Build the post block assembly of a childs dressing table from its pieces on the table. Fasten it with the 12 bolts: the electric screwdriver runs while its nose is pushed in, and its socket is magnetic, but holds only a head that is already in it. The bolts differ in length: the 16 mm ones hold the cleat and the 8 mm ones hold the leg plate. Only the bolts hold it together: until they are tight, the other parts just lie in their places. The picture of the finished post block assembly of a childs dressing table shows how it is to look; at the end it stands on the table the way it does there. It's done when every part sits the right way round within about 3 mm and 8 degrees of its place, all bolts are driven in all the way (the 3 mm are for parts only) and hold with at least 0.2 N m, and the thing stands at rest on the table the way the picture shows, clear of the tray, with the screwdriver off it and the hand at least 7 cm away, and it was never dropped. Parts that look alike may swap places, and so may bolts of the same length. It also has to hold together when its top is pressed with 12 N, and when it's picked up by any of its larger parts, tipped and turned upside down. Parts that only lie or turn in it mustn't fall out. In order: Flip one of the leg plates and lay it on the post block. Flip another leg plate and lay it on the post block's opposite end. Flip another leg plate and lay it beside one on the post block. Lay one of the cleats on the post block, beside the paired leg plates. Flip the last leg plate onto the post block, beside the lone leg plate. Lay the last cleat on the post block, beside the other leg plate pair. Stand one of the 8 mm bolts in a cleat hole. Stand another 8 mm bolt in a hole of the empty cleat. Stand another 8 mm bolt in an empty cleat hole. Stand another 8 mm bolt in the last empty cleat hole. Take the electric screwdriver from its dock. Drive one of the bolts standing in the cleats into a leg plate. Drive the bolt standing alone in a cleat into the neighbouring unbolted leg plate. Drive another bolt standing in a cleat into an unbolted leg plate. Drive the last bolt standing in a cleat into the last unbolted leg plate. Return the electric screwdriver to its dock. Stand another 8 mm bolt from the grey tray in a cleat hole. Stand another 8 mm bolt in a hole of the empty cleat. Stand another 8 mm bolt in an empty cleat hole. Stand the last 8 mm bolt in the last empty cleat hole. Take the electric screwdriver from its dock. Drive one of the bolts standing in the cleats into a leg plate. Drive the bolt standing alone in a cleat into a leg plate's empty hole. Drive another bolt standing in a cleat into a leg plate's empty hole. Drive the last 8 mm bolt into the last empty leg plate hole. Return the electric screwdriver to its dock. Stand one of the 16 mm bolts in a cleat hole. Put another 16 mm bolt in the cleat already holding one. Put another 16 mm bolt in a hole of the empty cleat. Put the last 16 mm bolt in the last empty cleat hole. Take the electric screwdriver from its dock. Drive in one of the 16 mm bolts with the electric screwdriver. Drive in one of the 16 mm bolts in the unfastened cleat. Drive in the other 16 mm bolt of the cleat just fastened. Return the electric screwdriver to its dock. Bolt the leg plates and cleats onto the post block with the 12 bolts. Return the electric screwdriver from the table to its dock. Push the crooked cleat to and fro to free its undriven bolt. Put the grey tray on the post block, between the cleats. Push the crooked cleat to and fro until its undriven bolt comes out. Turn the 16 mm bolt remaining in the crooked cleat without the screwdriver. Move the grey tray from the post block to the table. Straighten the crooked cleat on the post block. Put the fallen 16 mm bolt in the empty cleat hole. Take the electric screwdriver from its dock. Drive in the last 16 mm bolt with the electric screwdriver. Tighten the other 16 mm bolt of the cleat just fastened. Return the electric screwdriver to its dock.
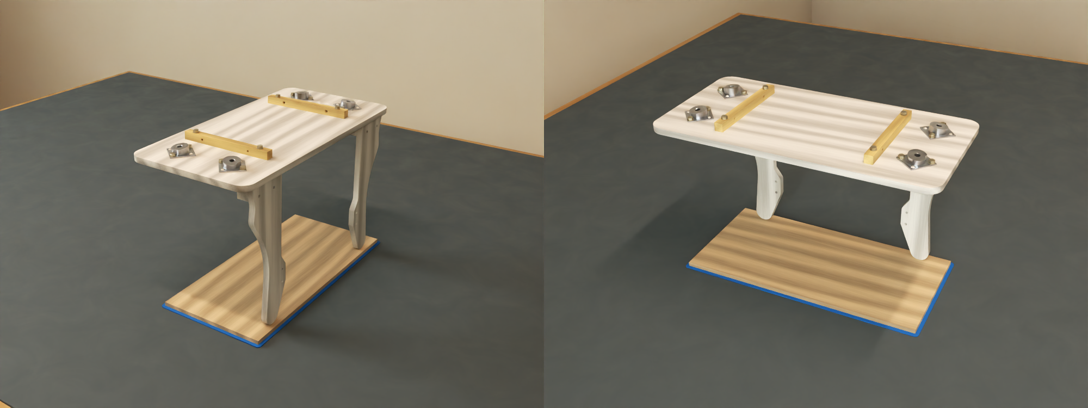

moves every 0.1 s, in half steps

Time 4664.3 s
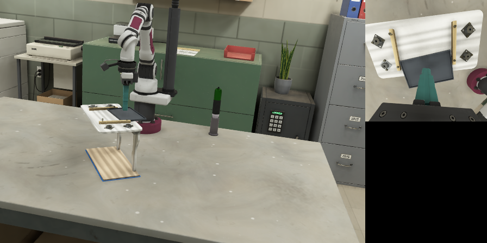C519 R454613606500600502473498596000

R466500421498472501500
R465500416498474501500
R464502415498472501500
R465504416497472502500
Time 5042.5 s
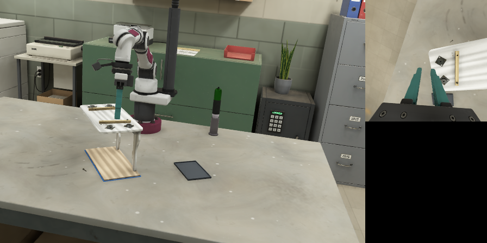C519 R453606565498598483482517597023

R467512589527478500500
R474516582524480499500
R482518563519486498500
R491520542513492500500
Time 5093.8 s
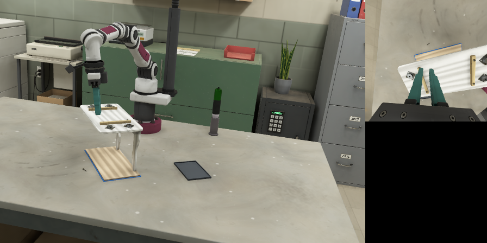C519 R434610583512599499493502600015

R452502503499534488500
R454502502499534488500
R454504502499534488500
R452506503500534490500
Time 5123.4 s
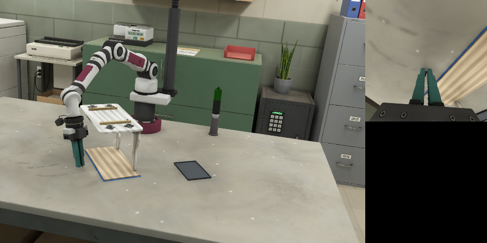C519 R419662583517598487563499578006

R474492502499498498500
R468488504498496497500
R464482505496494495500
R460472503495492494500
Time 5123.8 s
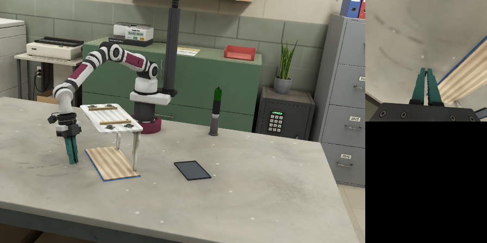C519 R413660584520597486561499580006

R467458502495492494500
R478442501496494495500
R490428500
R496420498
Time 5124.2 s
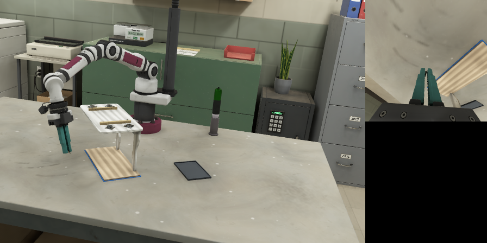C519 R408648584524596484557499582006

R500416500
R503412500
R507408500
R512406499
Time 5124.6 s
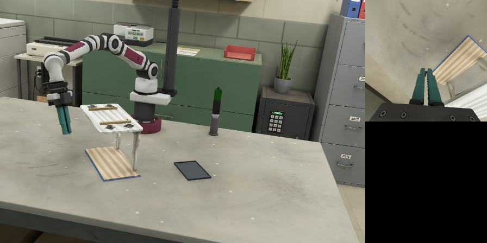C519 R408632584523596484557499582006

R516410498
R518414497501498502500
R515430494503496508500
R514456489508494517500
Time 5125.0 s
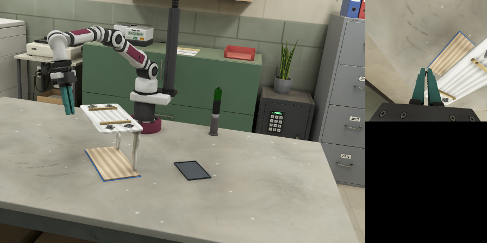C519 R411612583521597485556500583006

R514478485511492524500
R511492482513490530500
R511498482512490533500
R511498482511490534500
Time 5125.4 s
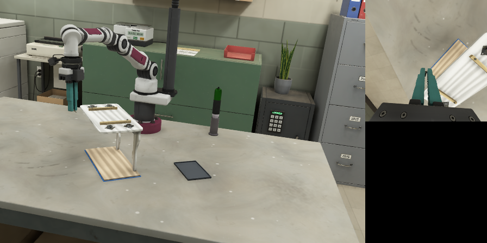C519 R413608580504600493551504586006

R512496486512492536500
R514494489512492536500
R516494495513492535500
R518494501516492535500
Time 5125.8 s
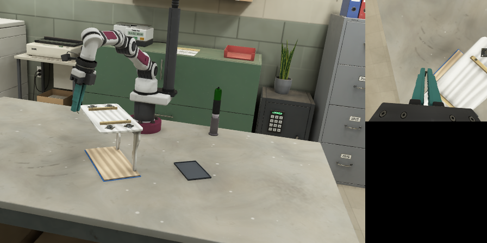C519 R416607578476597502543509590006

R522494506518492534500
R523496511519492533500
R524496512518490531500
R524496515518490531500
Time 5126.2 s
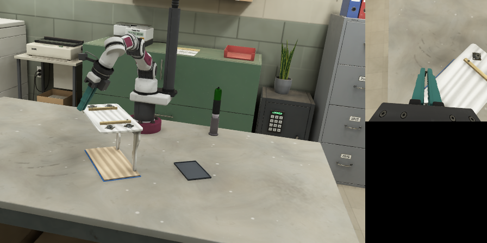C519 R420606579455589510537508593006

R524496515518490531500
R522496513518488531500
R523496511517488532500
R525496507515486534500
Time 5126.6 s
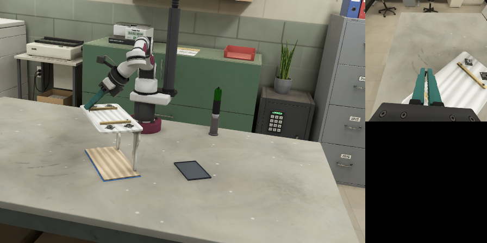C519 R426605582433572515526503597006

R527496503515486534500
R529496499514484532500
R531496495511484532500
R533496488509482533500
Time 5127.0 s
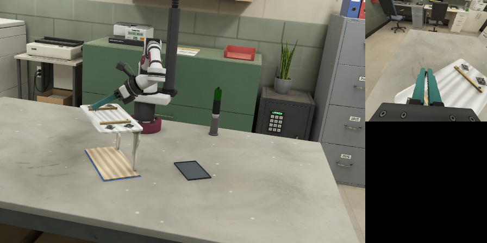C519 R432604582416552512514499599006

R534498485508482531500
R535500484506482528500
R528508487504486519500
R517522490501492512500
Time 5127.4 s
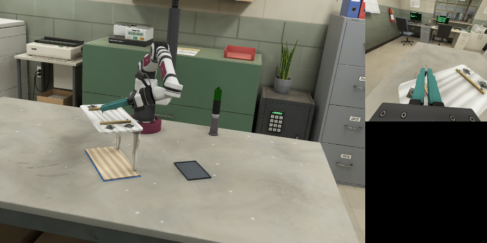C519 R439604579406534503502497600006

R506526495501496504500
R503522500
R501514502
R500506500500500500500
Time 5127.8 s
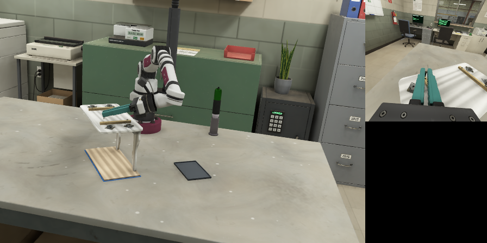C519 R440608578405532502501496600006

hold
hold
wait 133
R500502500
R500504500
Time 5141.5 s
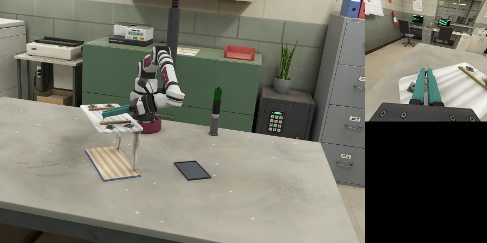C519 R440609578405532502501496600006

R500506503
R498508504502500499500
R500508503
R500508503
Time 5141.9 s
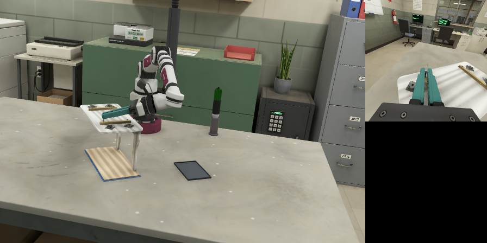C519 R440610579405533502501496600006

R500508500
R500506500
R500504500
hold
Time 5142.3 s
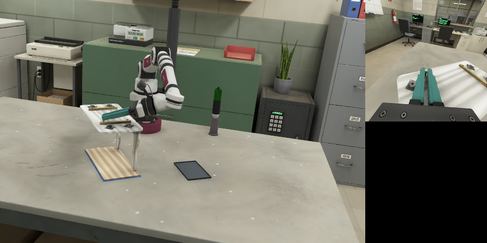C519 R440612579405533502501496600006

R500502500
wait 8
R500502500
R500504500
R500506500
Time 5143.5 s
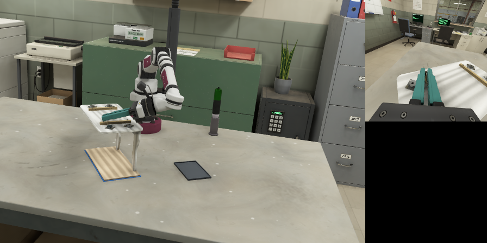C519 R440612579405533502501496600006

R500506500
hold
R500502500500500500514
R500500500500500500507
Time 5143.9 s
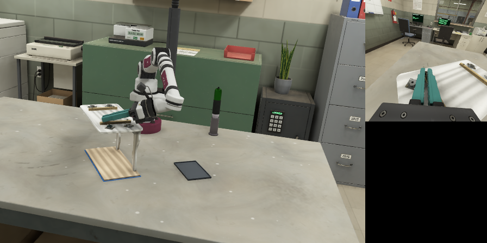C519 R440613579405533502501496600006

hold
hold
hold
hold
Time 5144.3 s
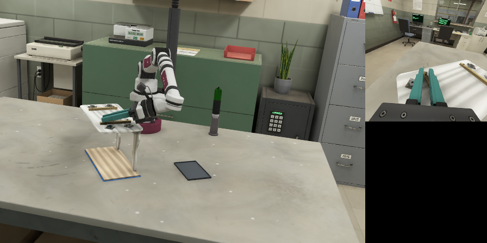C519 R440613579405533502501495600013

hold
hold
hold
hold
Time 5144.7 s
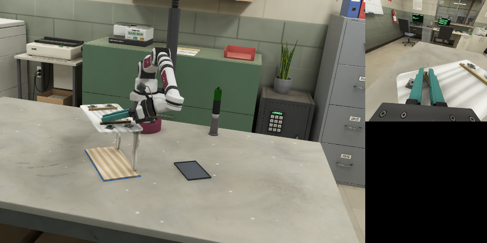C519 R440613579405533502501496600013

hold
hold
hold
hold
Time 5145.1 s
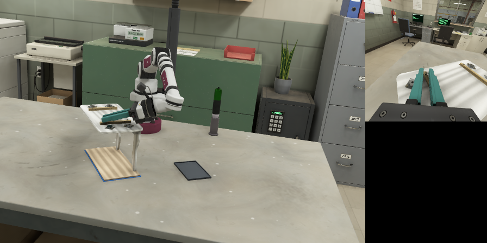C519 R440613579405533502501496600013

hold
hold
hold
hold
